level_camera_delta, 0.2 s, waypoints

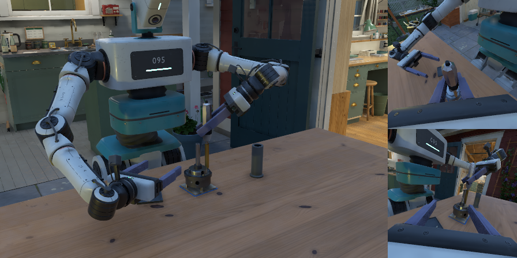R -101 427 983, 43 6 90, 90 0 -43, 100. L 18 349 1094, -77 64 -3, -5 0 100, 30. Base. Camera 540, 0 30 95, 100 1 0

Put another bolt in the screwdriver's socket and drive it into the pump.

R500500500 L500506500500500500470 B500500500
